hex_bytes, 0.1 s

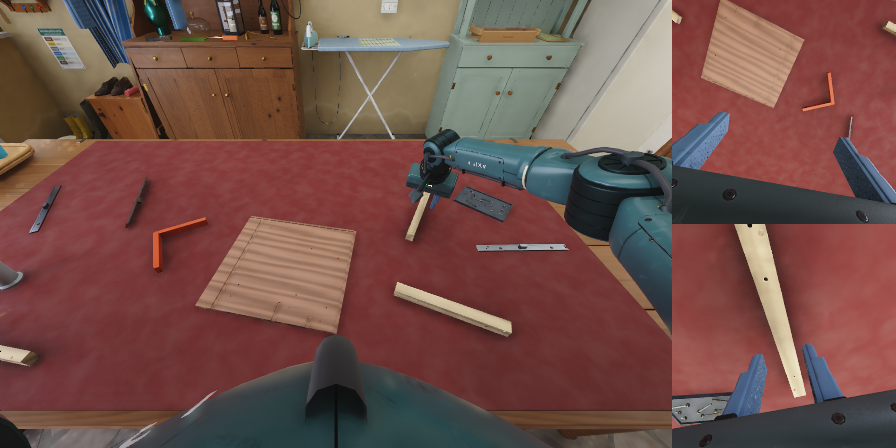R 249 471 564, 12 95 30, -90 -3 44, 39. L -258 45 413, 0 100 0, -100 0 0, 110. Base. Head 0 45. Camera 526, 0 71 71, 100 0 0

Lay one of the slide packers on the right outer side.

80780580B800800800A5D800800800800800800000800800800800800
